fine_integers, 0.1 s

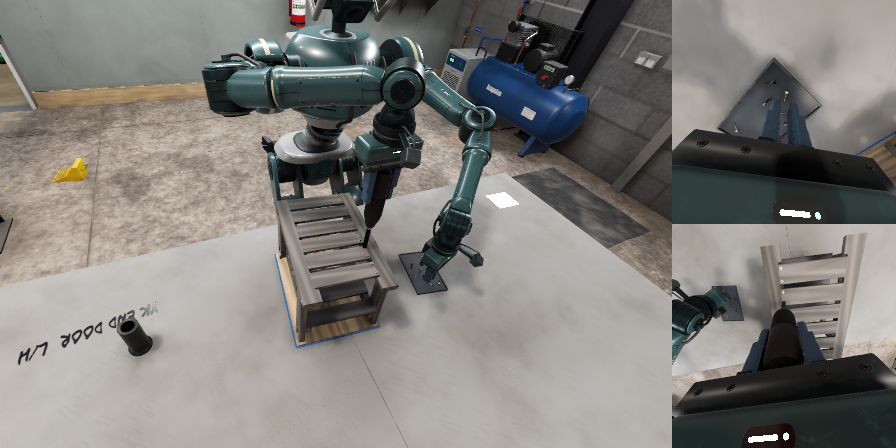R 519 -125 360, 0 0 -100, 0 -100 0, 37. L 551 104 31, 1 1 -100, 32 -95 0, 12. Base. Camera 914 -435 735, -63 36 -69, 41 90 10
51867,-12453,35955,31367,26,62,3680,55075,10406,3118,-30945,-5115,-114,1176,0,0,0

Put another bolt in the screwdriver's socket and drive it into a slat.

51890,-12462,35517,31390,44,19,47,55104,10401,3088,-30941,-5117,-93,1176,-1,-11,0
